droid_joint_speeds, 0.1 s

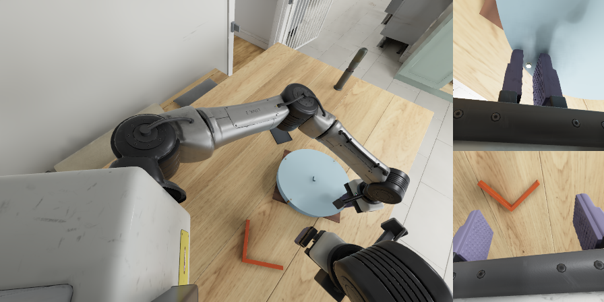R joints 84 14 -78 123 81 -98 67, 362 38 274, 13 11 -98, 64 -77 0, 94. L joints 77 29 -96 75 82 -75 -130, 607 181 64, 0 0 -100, -4 100 0, 16. Torso joints 553. Base. Camera 165 66 685, 4 49 -87, 100 -8 0

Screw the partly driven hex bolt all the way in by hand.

[0.00, 0.00, 0.00, 0.01, 0.00, 0.00, 0.00, 0.00, -0.06, 0.01, 0.08, 0.00, -0.05, -0.03, 2.03, 0.83, 0.002, 0.000, 0.000, 0.00]
